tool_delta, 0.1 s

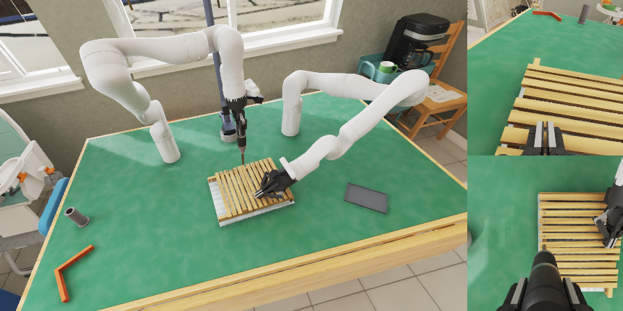R -24 515 637, 5 100 0, 28 -1 -96, 36. L 39 726 475, -83 50 -25, -37 -15 92, 3. Camera 795, -7 72 69, 100 10 0

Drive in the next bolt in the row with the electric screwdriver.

R495500499500501500491 L498500502500499500504
